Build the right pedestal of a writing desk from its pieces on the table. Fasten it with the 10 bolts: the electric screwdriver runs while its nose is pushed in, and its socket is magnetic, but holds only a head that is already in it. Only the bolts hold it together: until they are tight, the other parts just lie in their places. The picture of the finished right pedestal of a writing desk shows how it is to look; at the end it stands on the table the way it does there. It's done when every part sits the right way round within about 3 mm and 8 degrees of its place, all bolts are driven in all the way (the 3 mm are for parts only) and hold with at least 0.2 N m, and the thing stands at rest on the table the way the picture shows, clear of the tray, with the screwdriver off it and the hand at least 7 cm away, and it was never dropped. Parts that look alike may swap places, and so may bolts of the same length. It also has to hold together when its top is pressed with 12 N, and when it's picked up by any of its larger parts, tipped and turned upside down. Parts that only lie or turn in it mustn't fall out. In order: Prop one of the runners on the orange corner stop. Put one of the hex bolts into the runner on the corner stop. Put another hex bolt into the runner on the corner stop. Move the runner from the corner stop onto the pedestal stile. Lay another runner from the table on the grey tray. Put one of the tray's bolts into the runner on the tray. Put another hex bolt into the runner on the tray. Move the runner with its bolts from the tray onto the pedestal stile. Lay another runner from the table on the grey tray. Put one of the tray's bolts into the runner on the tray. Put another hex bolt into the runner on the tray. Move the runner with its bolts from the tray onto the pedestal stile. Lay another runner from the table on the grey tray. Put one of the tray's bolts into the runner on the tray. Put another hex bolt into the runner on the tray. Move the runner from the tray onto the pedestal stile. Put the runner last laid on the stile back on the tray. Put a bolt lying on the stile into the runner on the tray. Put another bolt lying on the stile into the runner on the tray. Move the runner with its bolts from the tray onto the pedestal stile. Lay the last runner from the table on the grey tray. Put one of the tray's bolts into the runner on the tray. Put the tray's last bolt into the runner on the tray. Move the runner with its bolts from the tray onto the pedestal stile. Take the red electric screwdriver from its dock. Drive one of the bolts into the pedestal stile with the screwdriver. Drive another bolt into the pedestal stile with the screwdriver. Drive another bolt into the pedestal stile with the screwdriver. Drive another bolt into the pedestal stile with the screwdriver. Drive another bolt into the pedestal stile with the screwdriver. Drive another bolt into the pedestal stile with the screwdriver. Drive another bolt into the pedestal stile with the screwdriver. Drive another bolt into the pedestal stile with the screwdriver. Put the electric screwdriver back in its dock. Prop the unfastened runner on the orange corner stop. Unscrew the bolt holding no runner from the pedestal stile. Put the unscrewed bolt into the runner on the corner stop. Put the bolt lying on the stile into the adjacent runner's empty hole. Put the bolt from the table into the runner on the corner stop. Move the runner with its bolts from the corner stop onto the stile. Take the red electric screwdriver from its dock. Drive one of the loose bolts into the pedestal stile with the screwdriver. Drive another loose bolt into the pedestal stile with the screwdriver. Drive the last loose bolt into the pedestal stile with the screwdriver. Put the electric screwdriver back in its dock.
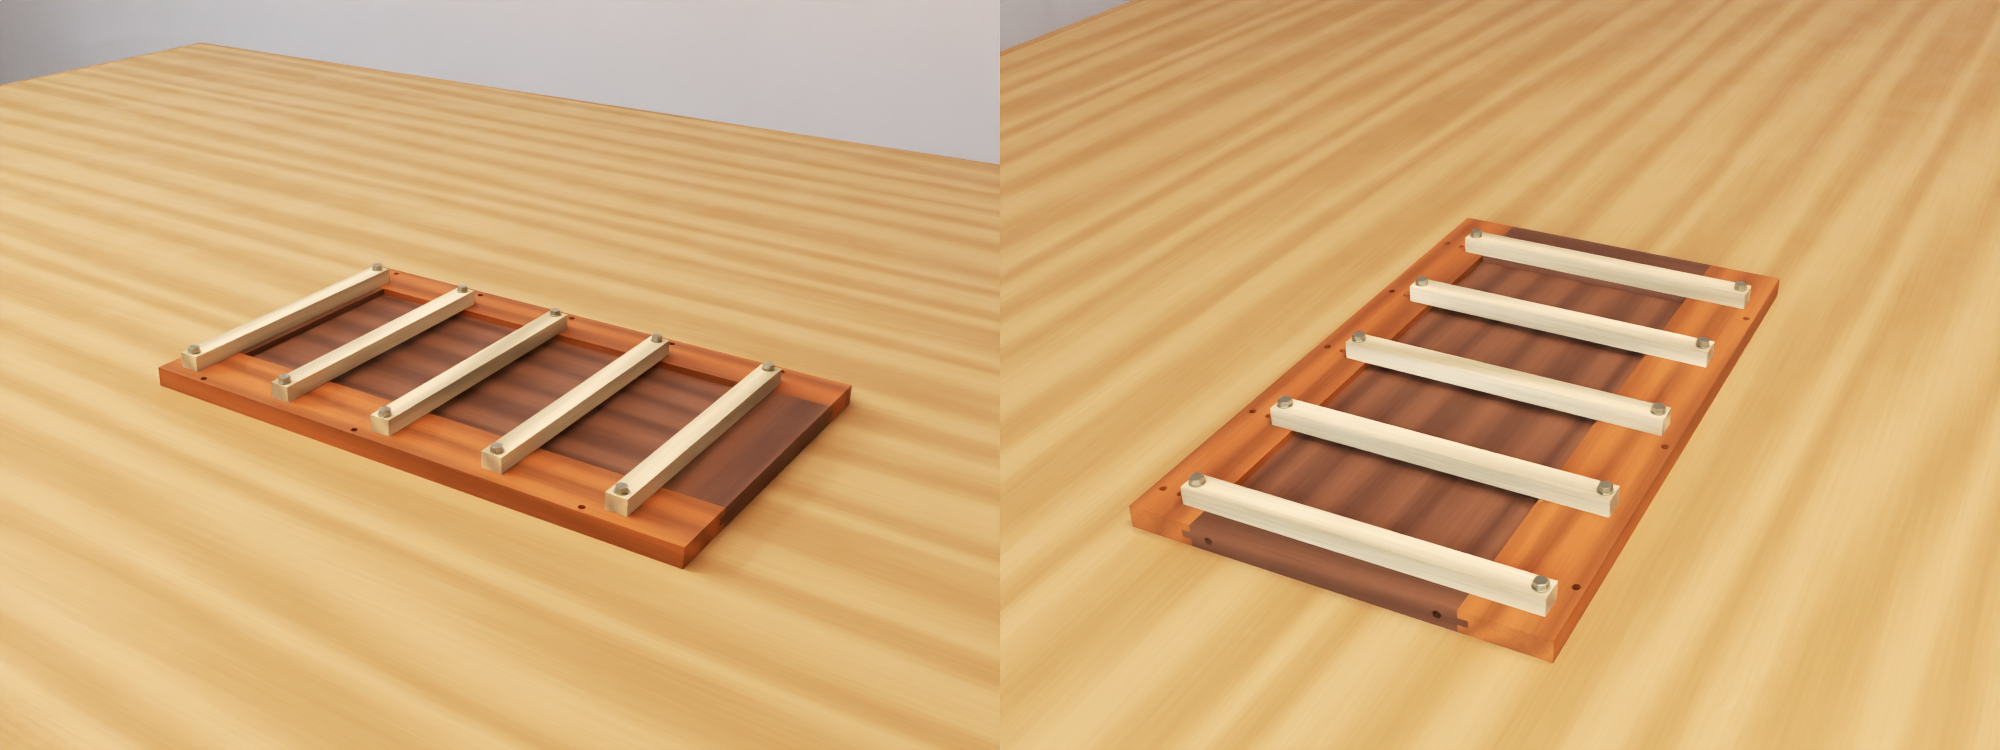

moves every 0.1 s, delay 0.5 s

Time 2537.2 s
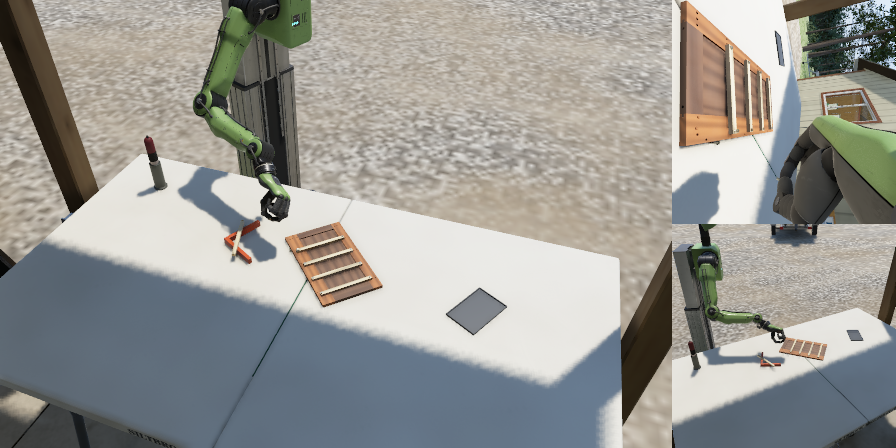C540 R450767572469569435584487447000t517539607i519552608m507543568r490541560e397723671

R501500500 B495500478
B495500478
R502500500 B496500479
B496500479
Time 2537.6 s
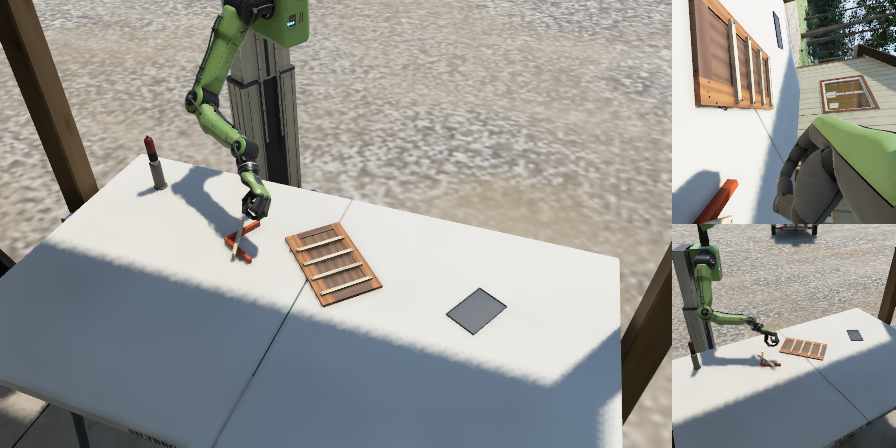C540 R435767573464569437579487441000t517539607i519552608m507543568r490541560e389723677

R502500500 B496500480
R502499500500499500500 B496500481
R503499500 B496500482
R503500500 B496500482
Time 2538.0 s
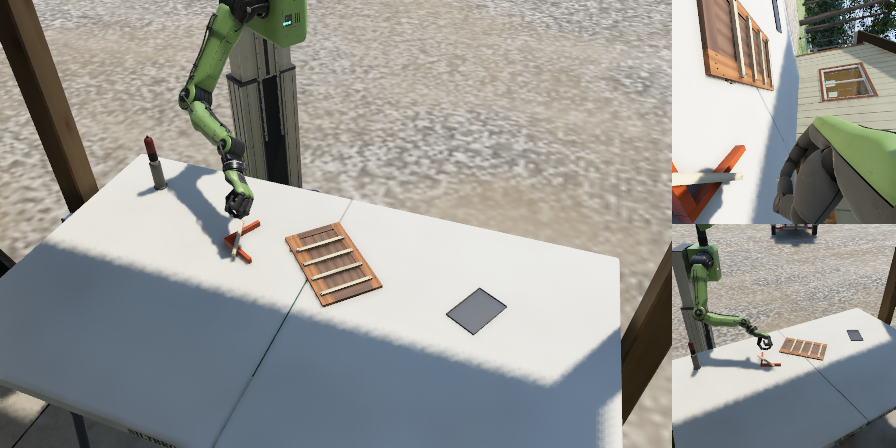C540 R422767576460569440575487435000t517539607i519552608m507543568r490541560e383724682

B497500483
R502500499 B497500485
R504500499 B497500486
R504500499500499500500 B497500486
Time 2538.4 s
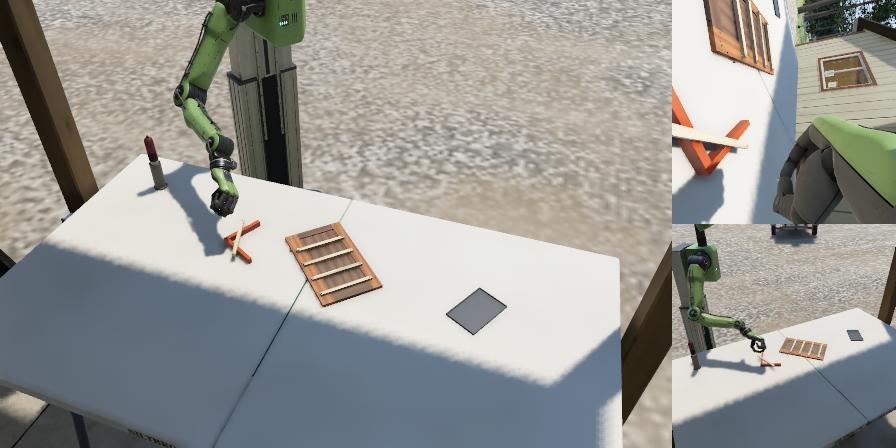C540 R411767579457569442572487431000t517539607i519552608m507543568r490541560e378724688

R503499500 B497500487
R503500500 B498500489
R503500499 B498500490
R504500499 B498500491
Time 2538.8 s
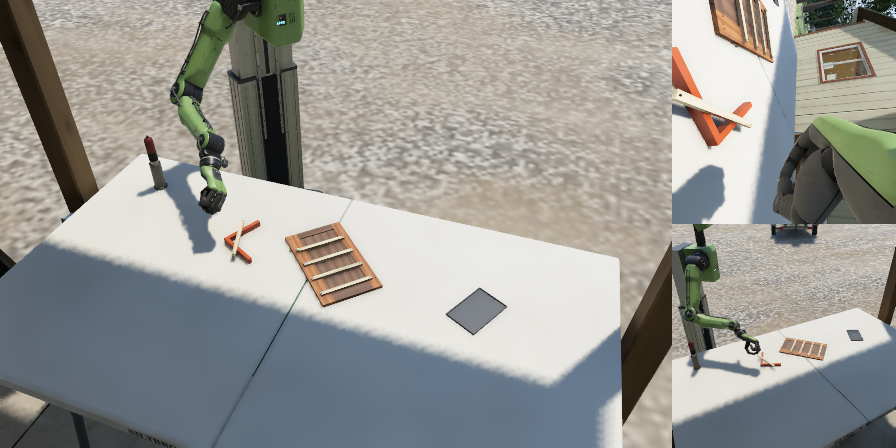C540 R402767582454569444568487428000t517539607i519552608m507543568r490541560e375724692

R503500499500499500500 B498500492
R503499500 B499500493
R503500500 B499500494
R504500499 B499500496
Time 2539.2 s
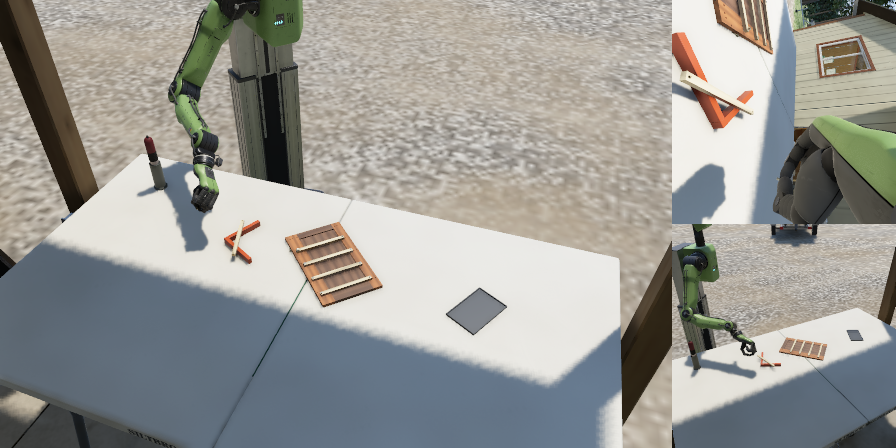C540 R396767585453569445566487426000t517539607i519552608m507543568r490541560e373725695

R504500499500499500500 B499500497
R504500499
R504500499
R504500499
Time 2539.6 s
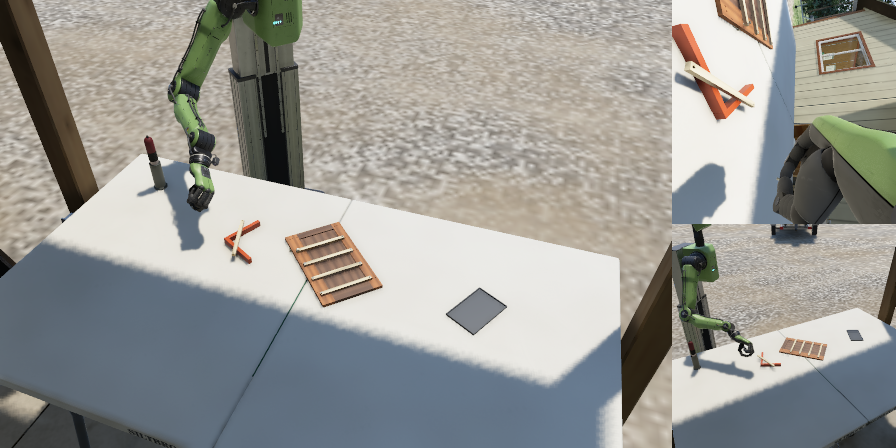C540 R393767586452569446565487425000t517539607i519552608m507543568r490541560e372725697

R503500499
hold
hold
hold
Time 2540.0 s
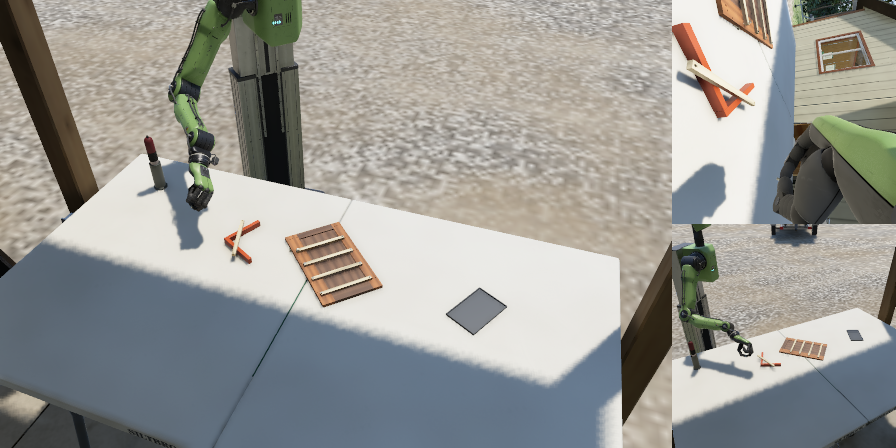C540 R393767586452569446565487425000t517539607i519552608m507543568r490541560e373726697

hold
hold
hold
hold
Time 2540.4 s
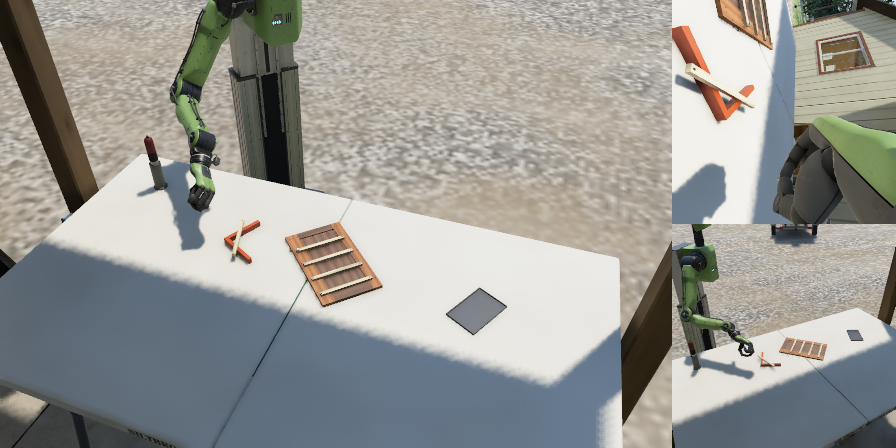C540 R394767586452569446565487425000t517539607i519552608m507543568r490541560e373726697

hold
R501500500
R506503502500498502500
R512507504501495504500
R520512506502493506500
R527516508502491508500
R532518509502488509500
R535519511502487510500
R536520512502487510500
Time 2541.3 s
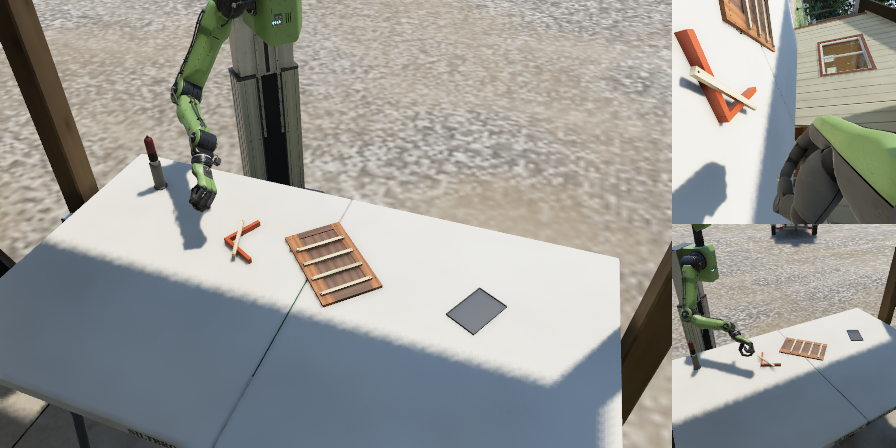C540 R396768587452568445568489428000t517539607i519552608m507543568r490541560e375728698

R535520512502487510500
R532517511502488509500
R528515511501490508500
R522512509501492506500
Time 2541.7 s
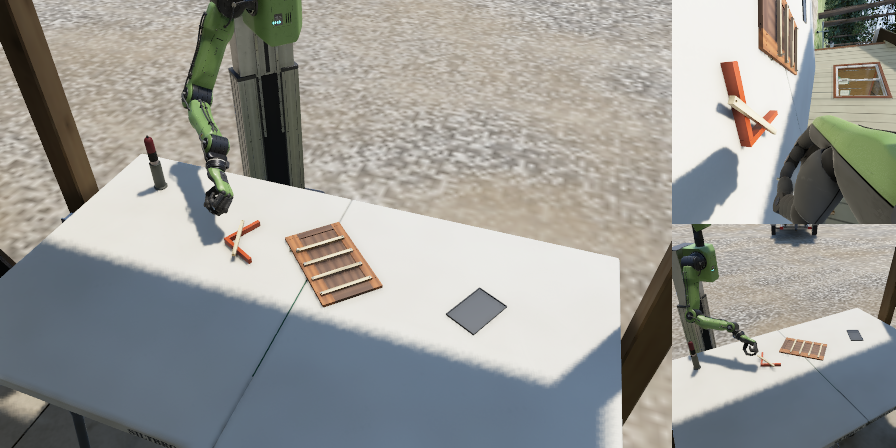C540 R407775590452564440578499438000t517539607i519552608m507543568r490541560e382732700

R515508506501494504500
R509504503
hold
hold
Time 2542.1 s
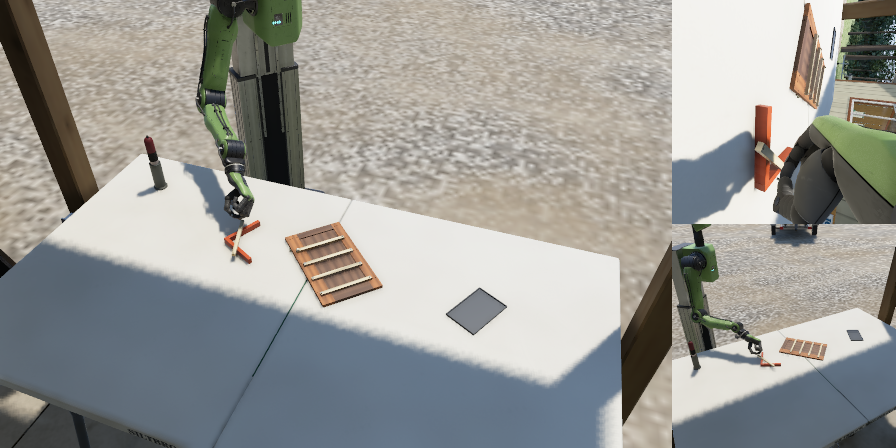C540 R422782594455559433587513453000t517539607i519552608m507543568r490541560e393737703

hold
hold
hold
hold
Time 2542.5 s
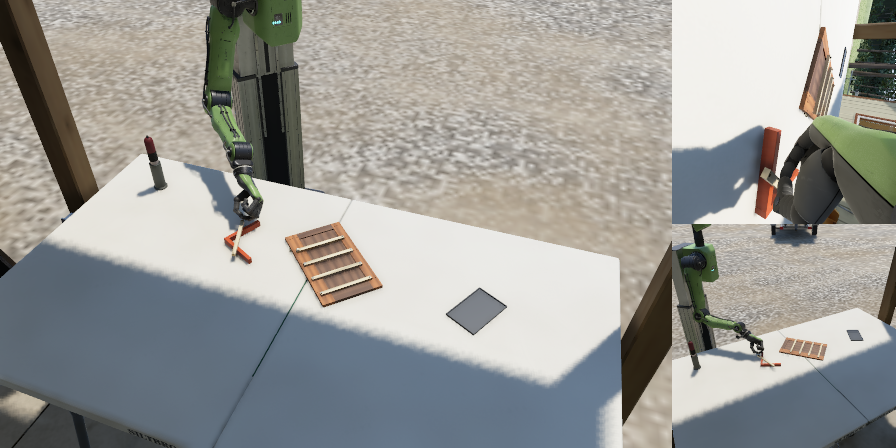C540 R427785597457557430590518459000t517539607i519552608m507543568r490541560e398739704

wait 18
R500501500
R499502500500501499500
R499503501500501498500
R498504501
R499504501
hold
R500502500
hold
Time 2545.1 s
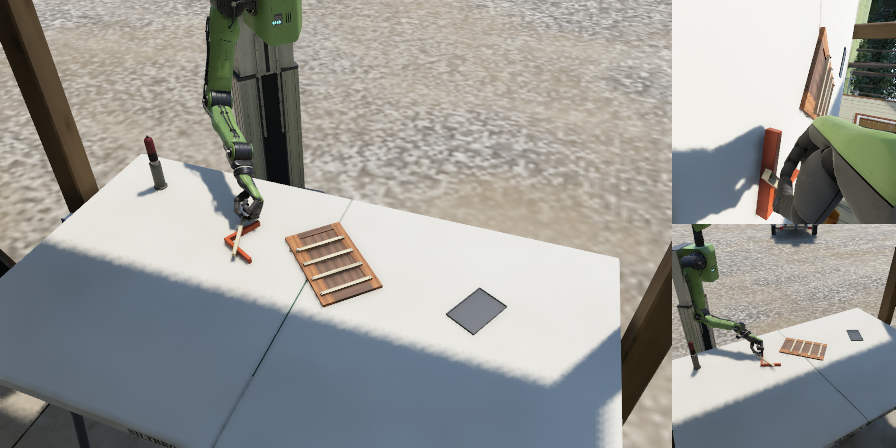C540 R427786597457557430590517459000t517539607i519552608m507543568r490541560e398739704

hold
R501500499i500498498
R501501499
Rt501502499
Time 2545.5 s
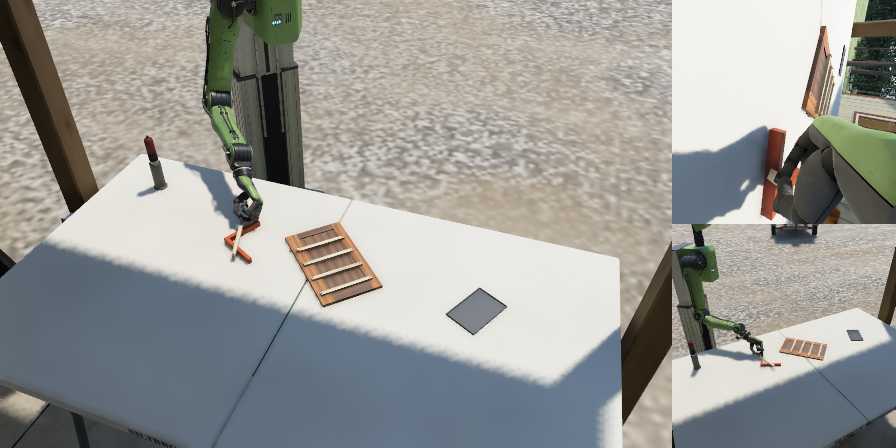C540 R427787597457558431589516458000t517539607i519552608m507543568r490541560e398739705

R500500499
R500500499
hold
hold
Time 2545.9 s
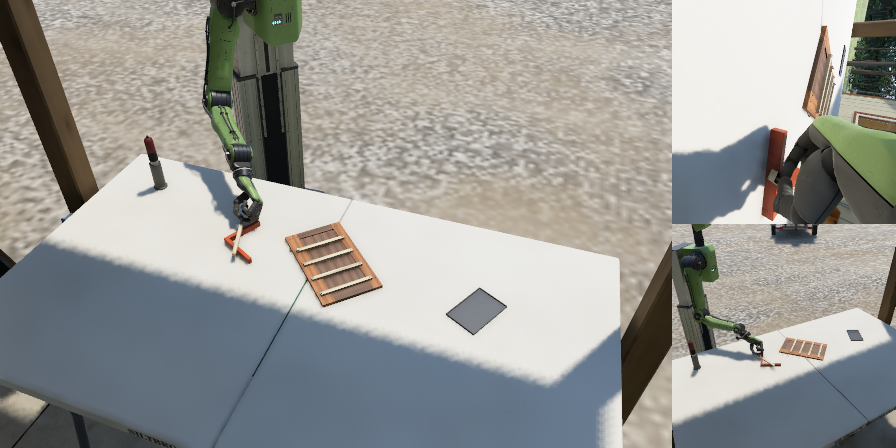C540 R427788597457558431590516459000t517540606i519552608m507543568r490541560e398739704

hold
hold
hold
hold
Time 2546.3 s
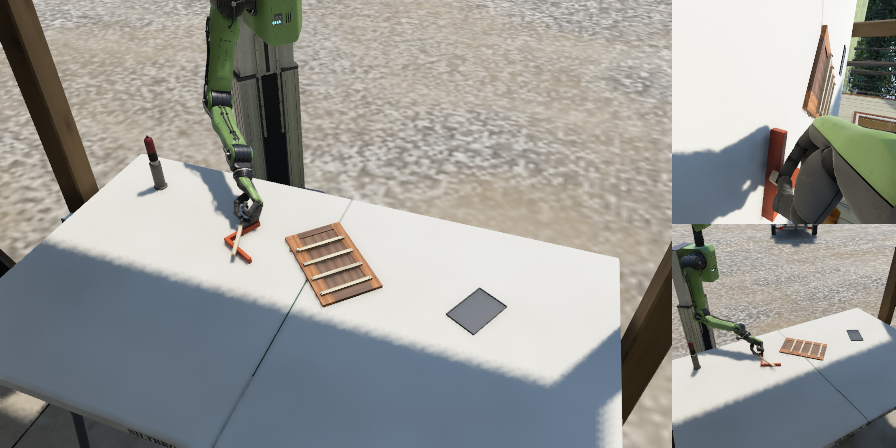C540 R427788596457558431589516458000t518540606i519552608m507543568r490541560e398739704

hold
Rt500502499
hold
hold
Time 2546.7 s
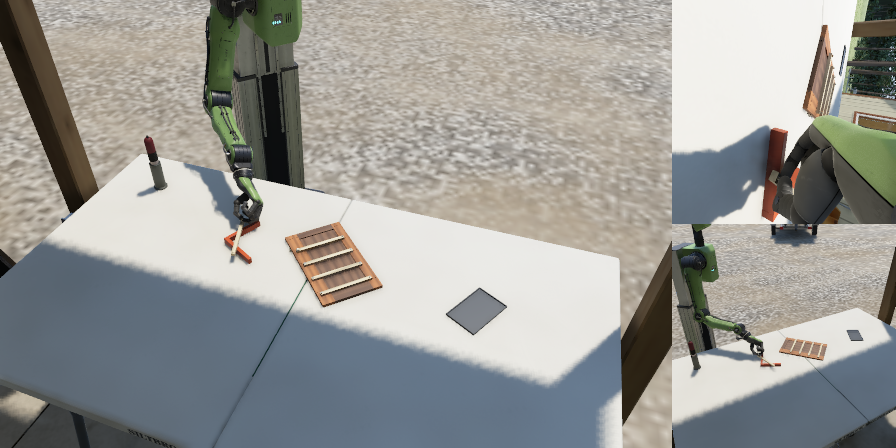C540 R427788596457558431589516458000t518540606i519552608m507543568r490541560e398739704

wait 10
Rt499501499
hold
hold
Rt500502499
R500500500498499500500
R500500500496498500500
R500500501495497500500
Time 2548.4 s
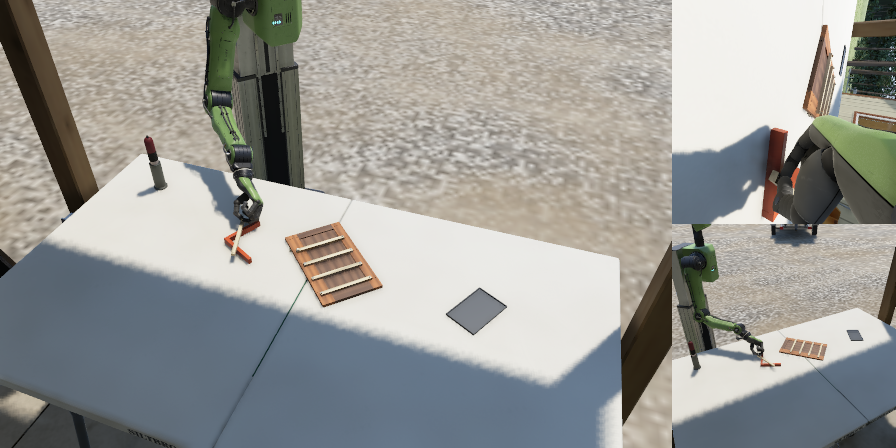C540 R427788596457558431589516458000t517540606i519552608m507543568r490541560e398739704

R500500501493496499500
R500501501493496499500
R500500501493496499500
R500500501493496499500
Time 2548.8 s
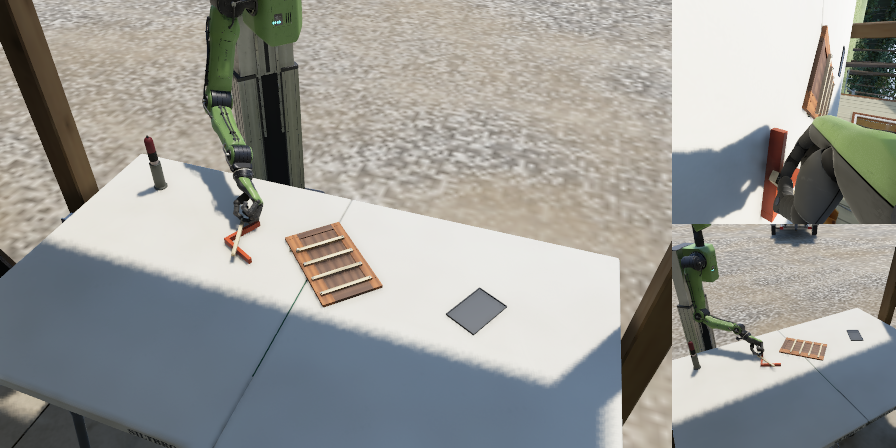C540 R427788596458556428590515460000t517540606i519552608m507543568r490541560e398739705

R499501501493496499500
R499501501493496499500
R500501501493496499500
R500501502493497499500
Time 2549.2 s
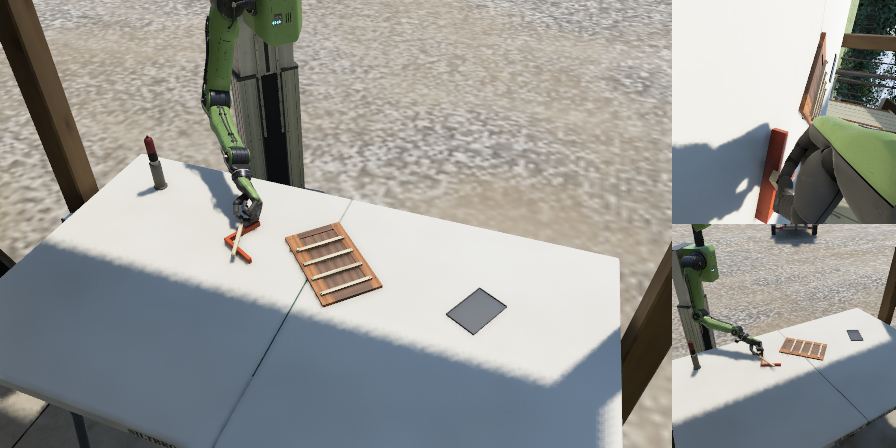C540 R427788596464549421593510464000t517540606i519552608m507543568r490541560e396739707

R500500502494497499500
R500501501496498499500
R500500500
hold
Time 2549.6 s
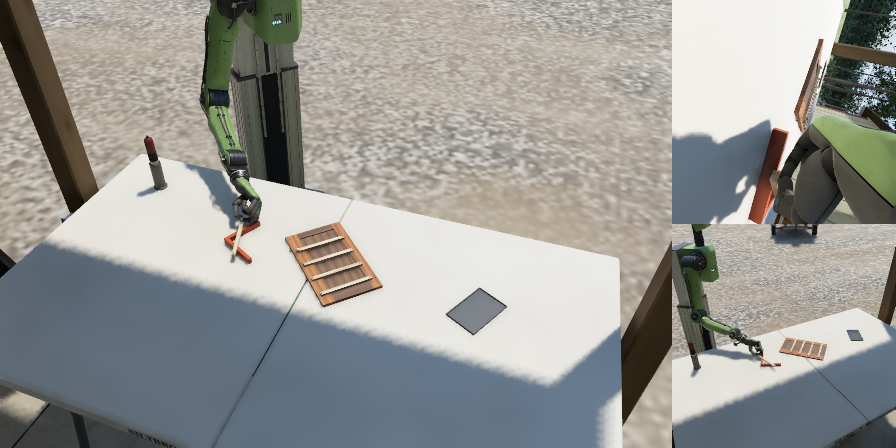C540 R427788596469541414595505468000t517540606i519552608m507543568r490541560e395739709

hold
hold
hold
hold
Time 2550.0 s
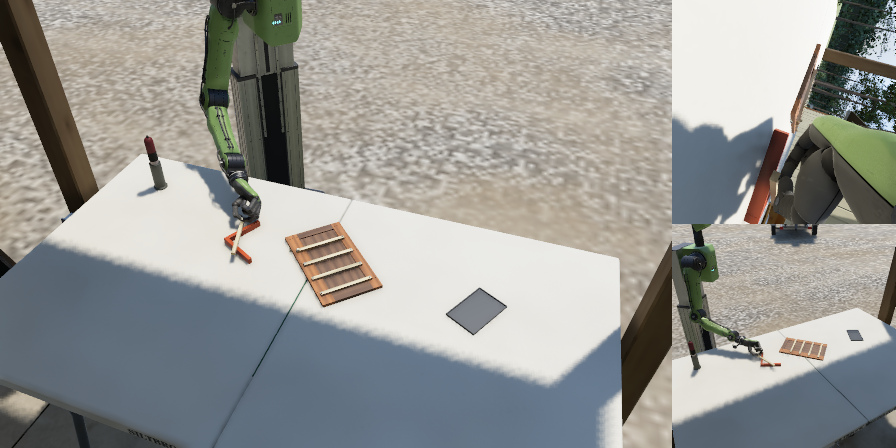C540 R427788597472536411596501471000t517540606i519552608m507543568r490541560e394739710

hold
hold
hold
hold
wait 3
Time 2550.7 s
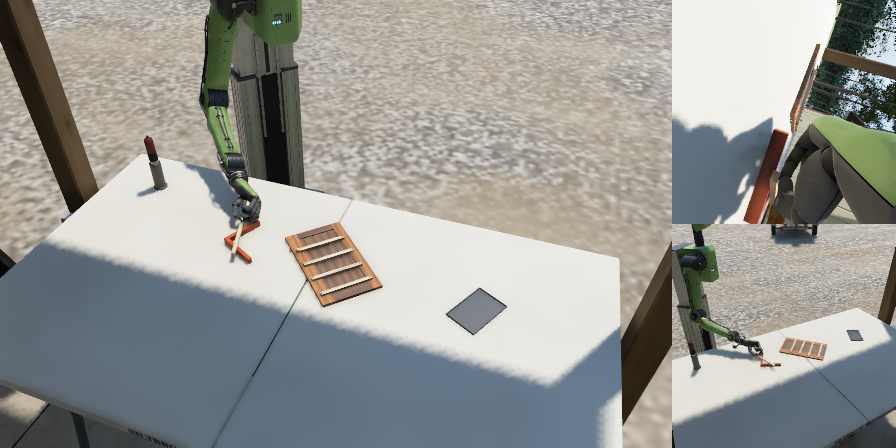C540 R427787597472536411596502471000t517540606i519552608m507543568r490541560e394739710

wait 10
Rt500501500
Ri500499500
Rt500499500i500501500
Rt500498500i500502500
Rt500497500
Rt500499500i500502500
hold
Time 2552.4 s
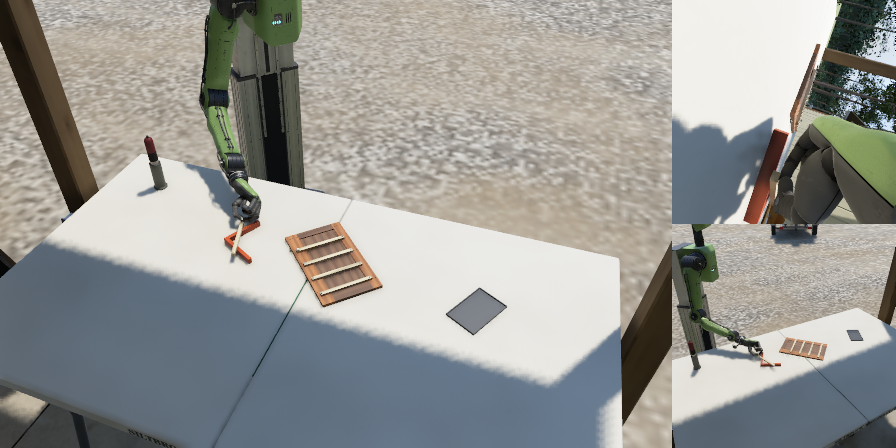C540 R427787597472536411596502471000t517539606i519552608m507543568r490541560e394739710

Rt500501500
hold
R500500501
hold
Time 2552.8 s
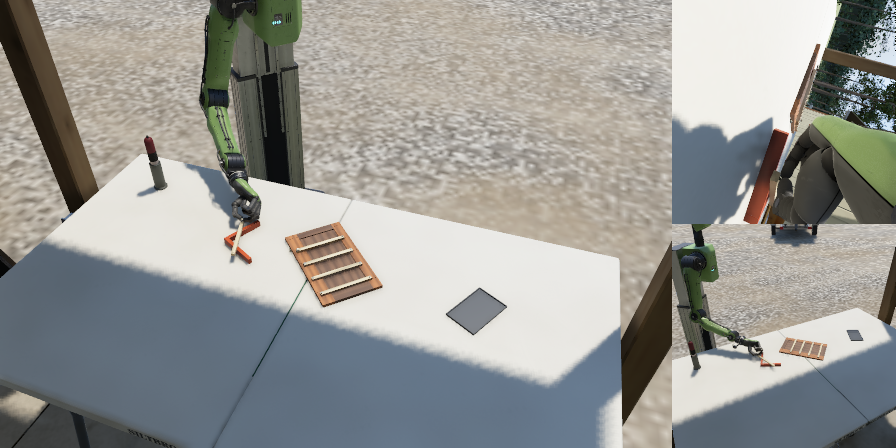C540 R427787597472536411596502471000t517537606i519554608m507543568r490541560e394739710

R500500501
R500499501t500498500i499502500
hold
R500499501
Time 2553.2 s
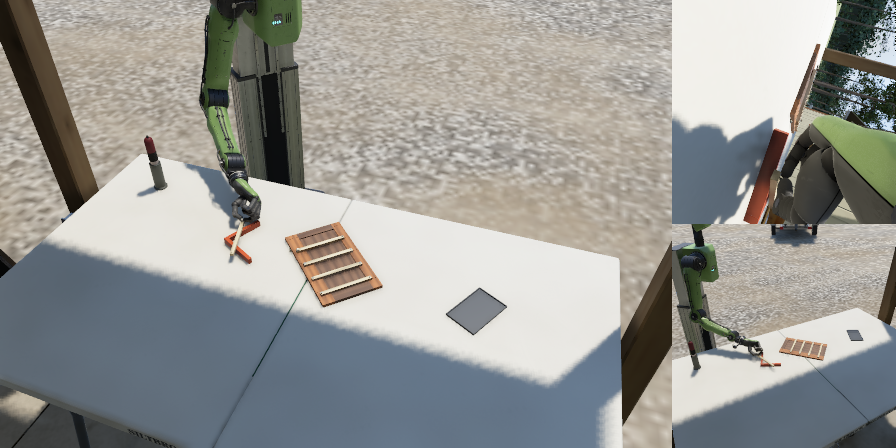C540 R427787597472536411596502471000t517538606i519555608m507543568r490541560e394739710

Ri500502500m500500502r500500502
Rt500497500i499504500r500499504
Rm500499503r500499504
R500499501i500502500m500500502r500499503
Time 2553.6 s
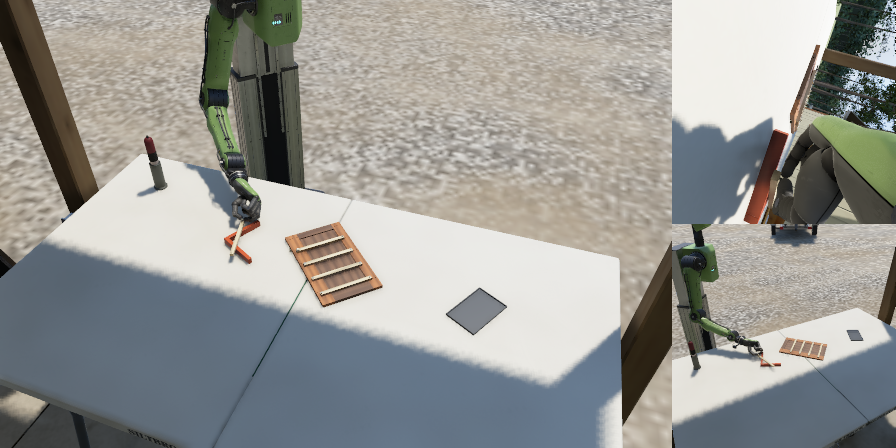C540 R427787597472536411596502471000t517537606i519557608m507543568r490541560e394740710

R500496503t501499500m499500502r500500502
R500492505m499500502
R499486507501499500500m500500502
R498482507m500501502
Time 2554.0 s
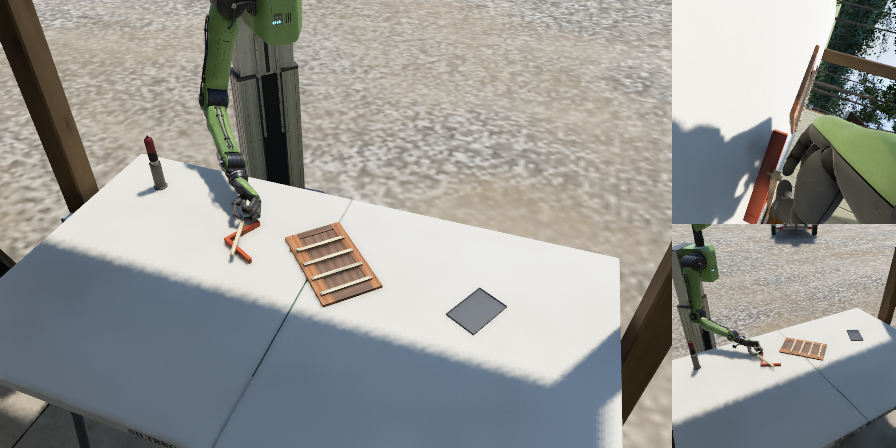C540 R427787597472536411596502471003t517534606i518560608m507543571r490540564e394740710

R499487505
hold
hold
hold
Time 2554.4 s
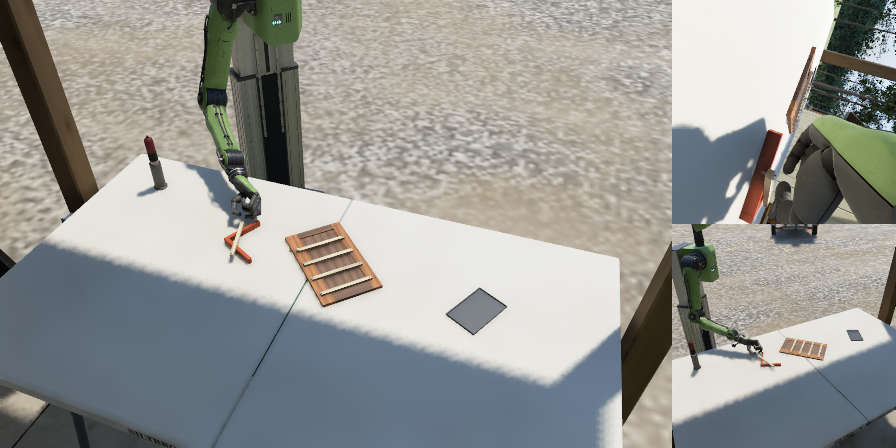C540 R427784599473536411596502472004t518533606i518561608m506543573r490540566e391739713

hold
hold
hold
hold
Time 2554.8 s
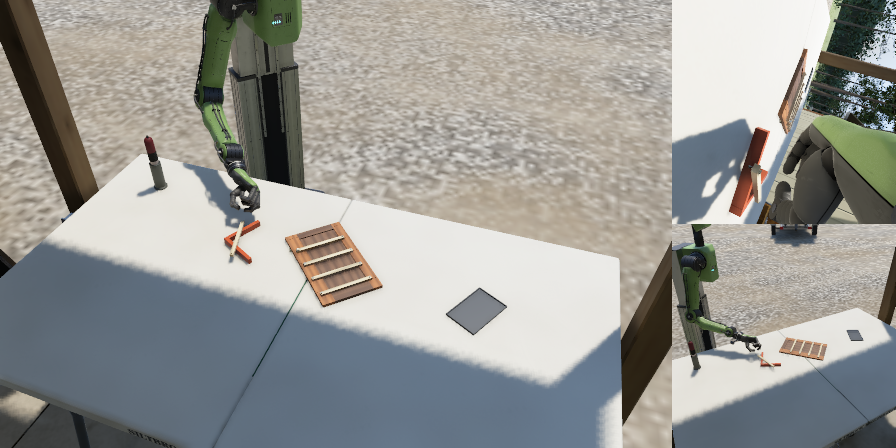C540 R427781601473537411596502472004t518533606i518561608m506544574r490540566e389739714

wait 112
Rt500498500i500502500
R500494499498499500500t500491502i499508500
R500485499496498500500t499495501i499503500
R503478493497500496500t499492501i498508500
R508476484500503491500t499493500
R511480477504506487500t499492500i499509500
R511488476507508486500t499493503i499506503
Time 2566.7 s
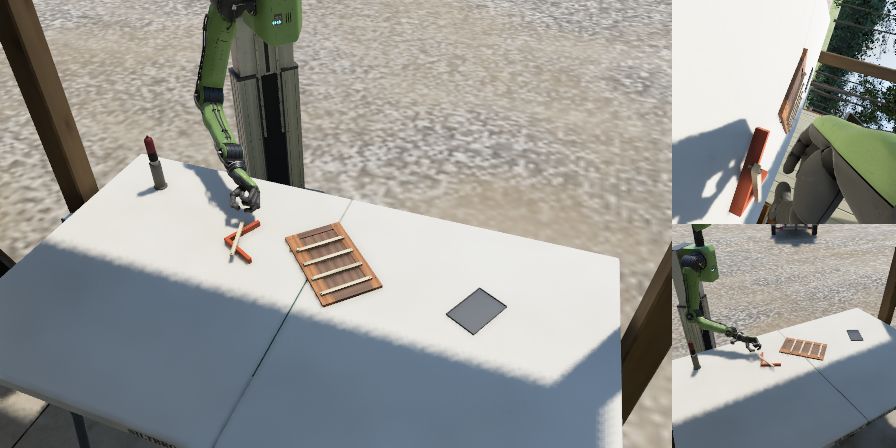C540 R427780601473536411596502472006t518532606i518562608m506544574r490540566e389739714

R510493477509509487500t499494501i499507501
R510496478510510487500t499494505i499508508
R510498479510510487500t499495503i499507505
R509498479510510487500t499494507i499508510
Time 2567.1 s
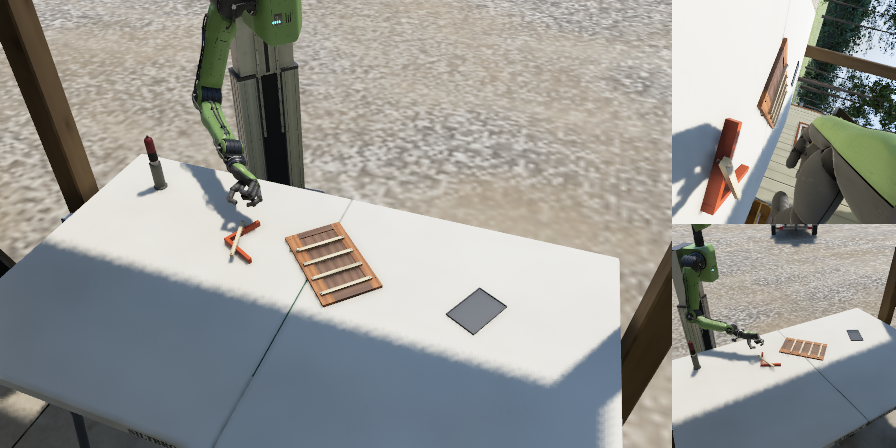C540 R429771596475537410595492470021t517522607i517571608m506544574r490540566e388738712

R510498480510510488500t500493508i500507509
R510498480510510488500t500485511i500514508
R509498481510510489500t501481507i501517502
R508498483509509490500t500485503i501513500
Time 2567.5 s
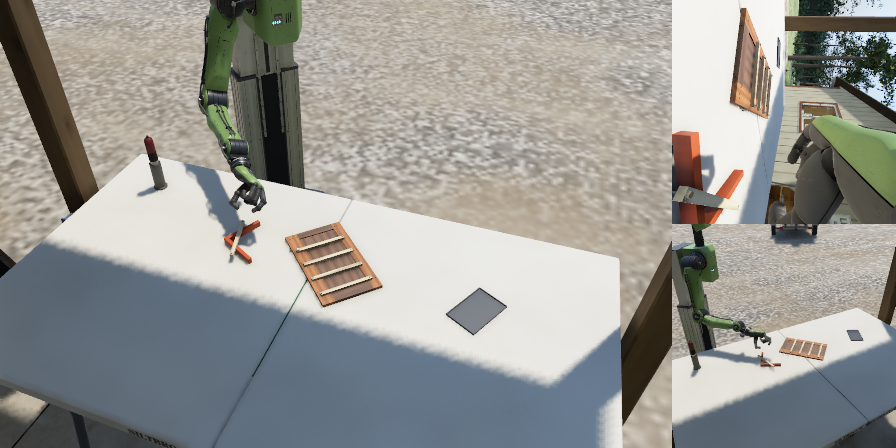C540 R434769585472556422585478453035t515513612i515582615m506544574r490540566e397737700

R507499487507507492500t500491499
R505499491505505494500i500502500
R502499495503503497500
hold
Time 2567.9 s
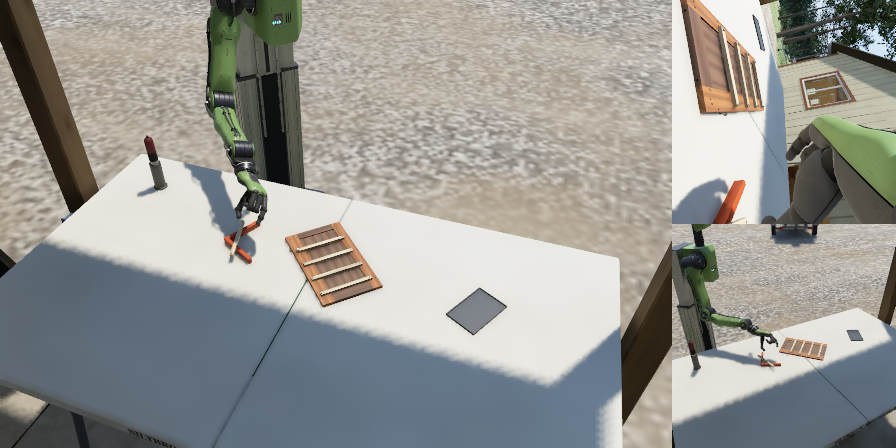C540 R438769577472572436572472437059t515497624i515599625m506544574r490540566e405733689

hold
hold
hold
hold
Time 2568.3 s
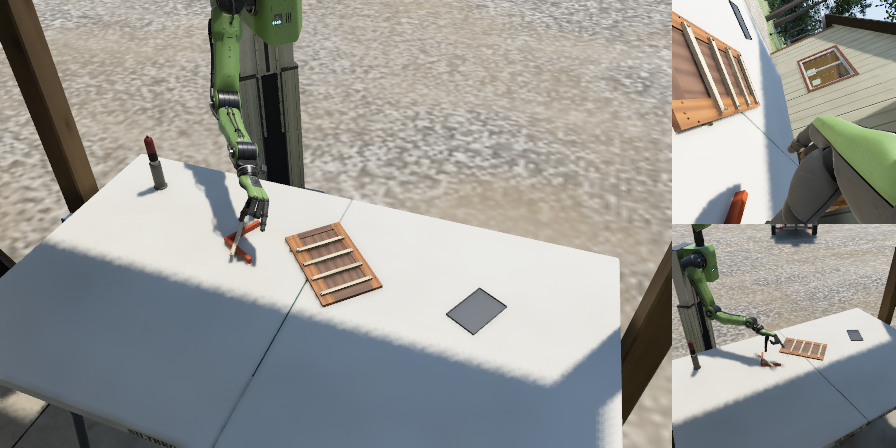C540 R440769572474579445564471429071t515488623i515605624m506544574r490540566e410730684

R499500500 B509500497
R495500500500501500500 B523500492
R491501498500502500500 B537500487
R490504497501502500500 B544499484
R492503498 B543499484
B532500489
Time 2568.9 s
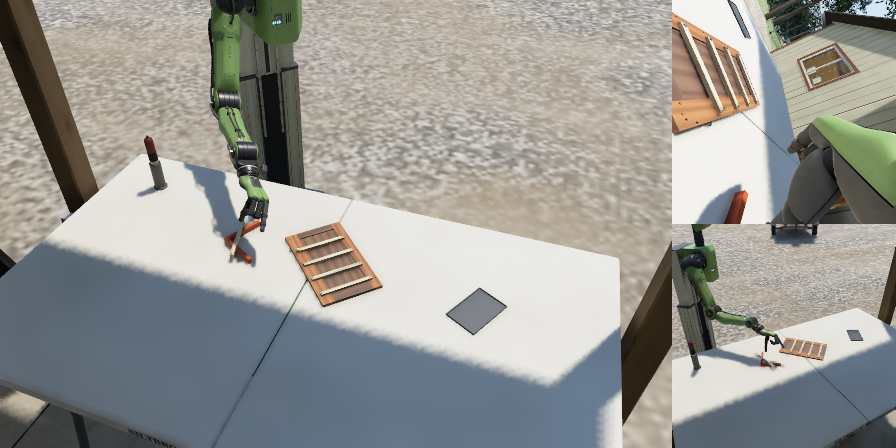C540 R440769572474579445564471429071t515488623i515605624m506544574r490540566e410730684

R505497502 B515500496
R511496503499498500500
R510496503499498500500
R507499501
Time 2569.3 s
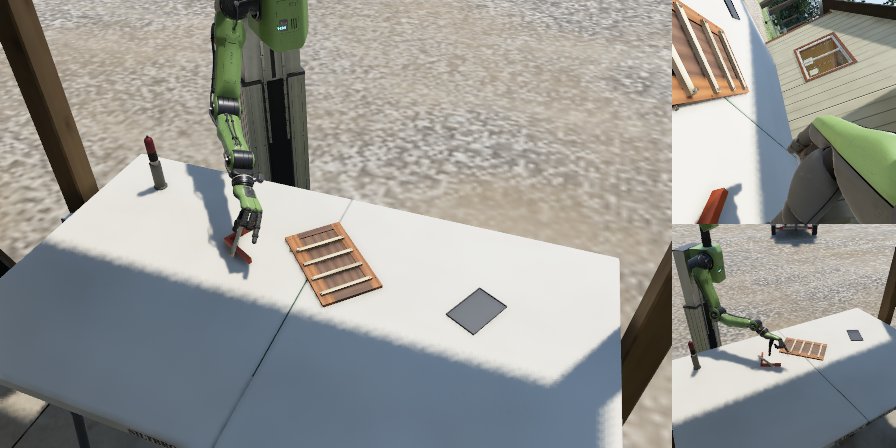C540 R434770556470580447558472424071t515488623i515605624m506544574r490540566e411730669

R505502498
hold
hold
hold
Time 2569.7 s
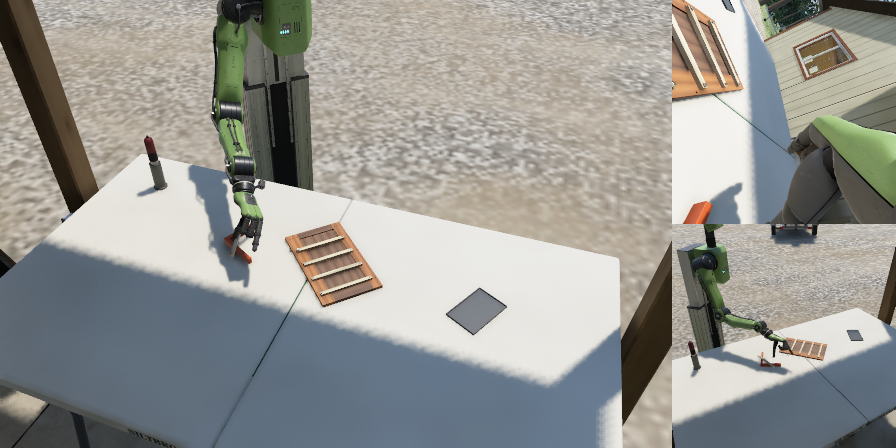C540 R438768553471579446559471425071t515488623i515605624m506544574r490540566e414730666

hold
R500500499500500500500
hold
R500500500
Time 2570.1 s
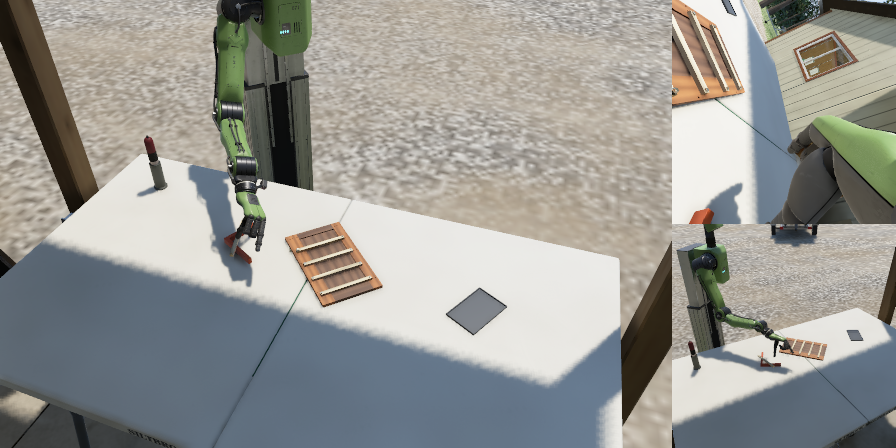C540 R439769553472580447560471425071t515488623i515605624m506544574r490540566e415730666

hold
R505500504501500498500
R513500508503501496500
R522499513505502493500
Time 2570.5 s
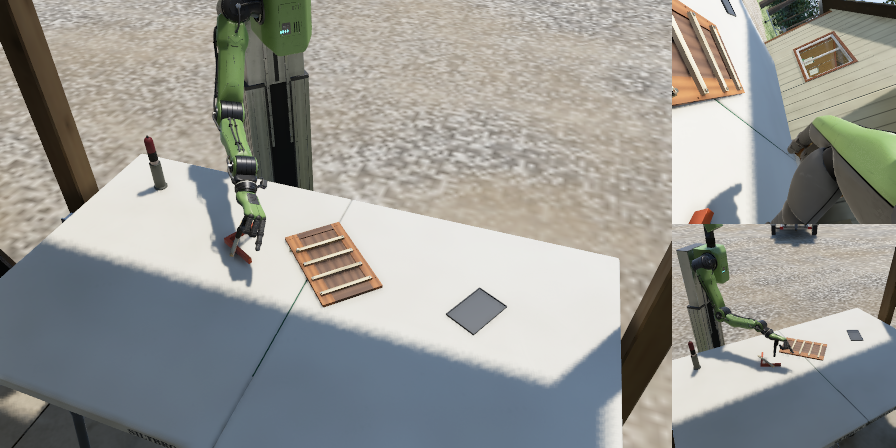C540 R439769553472580446560471425071t515488623i515605624m506544574r490540566e415730666

R530499518506503490500
R535499522508504488500
R537499524510505487500
R538500523511505487500
